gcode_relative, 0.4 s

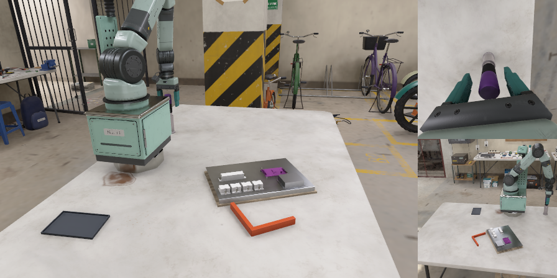R 2 338 910, 1 -1 -100, -100 3 -1, 72. Camera 550 -932 1271, -25 89 -37, 97 26 -2

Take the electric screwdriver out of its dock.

G91 G1 X-0.1 Y0.2 Z-2.1
